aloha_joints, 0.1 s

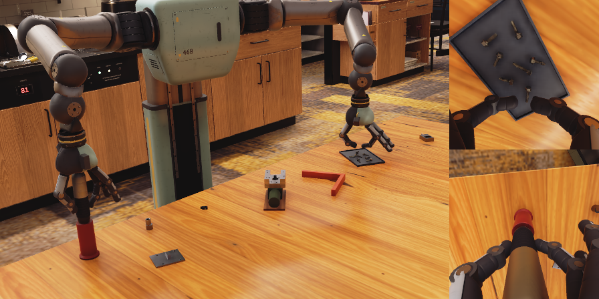R joints 109 63 -123 72 -77 13 -2, 528 -558 135, 0 0 -100, -17 99 0, 25, tips 0 -23 144, 23 78 145, 0 20 146, -23 78 145. L joints 90 75 -115 111 -67 -8 160, 408 419 24, 0 0 -100, -81 -58 1, 14, tips 0 17 129, 23 -102 129, 0 -15 130, -23 -102 129. Torso joints 705. Base. Camera 1766 -872 660, -82 47 -32, 51 86 -6
[1.576, 1.301, -1.999, 1.931, -1.172, -0.141, 2.793, 0.11, 0.000, 0.017, 0.129, 0.023, -0.102, 0.129, 0.000, -0.015, 0.130, -0.023, -0.102, 0.129, 1.896, 1.105, -2.147, 1.258, -1.341, 0.223, -0.032, 0.20, 0.000, -0.023, 0.144, 0.023, 0.078, 0.145, 0.000, 0.020, 0.146, -0.023, 0.078, 0.145, 0.705, 0.000, 0.000, 0.000]

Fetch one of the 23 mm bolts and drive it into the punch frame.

[1.562, 1.297, -2.001, 1.924, -1.156, -0.147, 2.788, 0.11, 0.000, 0.017, 0.129, 0.023, -0.103, 0.130, 0.000, -0.015, 0.130, -0.023, -0.103, 0.129, 1.897, 1.105, -2.146, 1.259, -1.344, 0.224, -0.032, 0.08, 0.000, 0.006, 0.131, 0.023, 0.077, 0.145, 0.000, -0.020, 0.123, -0.023, 0.078, 0.145, 0.705, 0.000, 0.000, 0.000]
